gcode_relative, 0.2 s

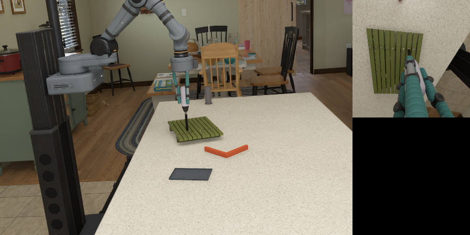R 574 -66 195, 0 0 -100, -45 -89 0, 33. Base. Camera 703 -1901 631, -9 96 -27, 99 7 -8

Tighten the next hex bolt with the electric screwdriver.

G91 G1 X5.8 Y-1.9 Z5.9 A0.0 B0.0 C0.0 S0.0
